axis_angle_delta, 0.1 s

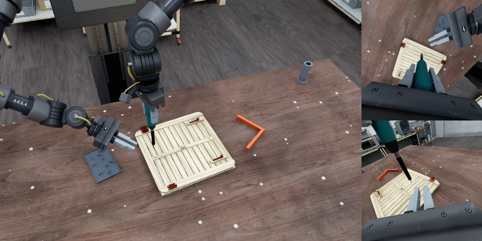R 511 -28 146, 53 75 -39, 81 -59 -3, 10. L 521 45 287, 0 0 -100, -96 -27 0, 34. Base. Camera 1189 -86 1007, -63 22 -74, 32 95 1

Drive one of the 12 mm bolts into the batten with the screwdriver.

right position: -0.8 -2.8 -1.3; rotation: -0.69 0.72 -0.08 16.2; gripper: 1.0
left position: -1.8 0.6 -4.1; rotation: 0.00 0.00 1.00 14.7; gripper: 0.0
base: 0.0 0.0 0.0
